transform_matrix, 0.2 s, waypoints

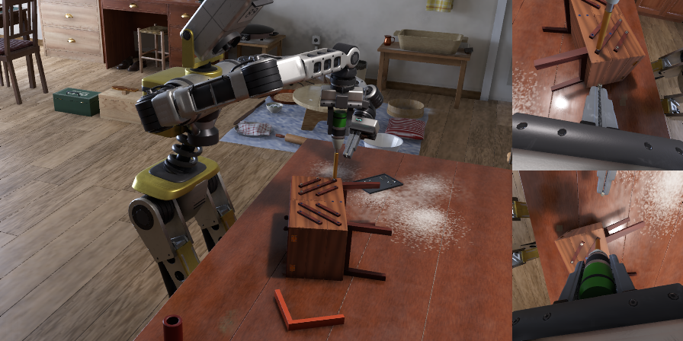R 410 115 305, 0 0 -100, 91 40 0, 37. L 401 232 192, 0 -75 -66, -100 0 1, 2. Base. Camera 987 -1352 885, -45 79 -41, 86 50 2
right matrix: -0.404 0.915 0.000 0.410 0.915 0.404 -0.002 0.115 -0.002 -0.001 -1.000 0.305; gripper: 0.037
left matrix: 0.006 -1.000 -0.004 0.401 -0.656 -0.001 -0.755 0.232 0.755 0.007 -0.656 0.192; gripper: 0.002
base: 0.000 0.000 0.000

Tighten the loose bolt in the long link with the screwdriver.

right matrix: -0.339 0.941 0.000 0.411 0.941 0.339 -0.002 0.116 -0.002 -0.001 -1.000 0.305; gripper: 0.000
left matrix: 0.006 -1.000 -0.004 0.401 -0.656 -0.001 -0.755 0.232 0.755 0.008 -0.656 0.193; gripper: 0.000
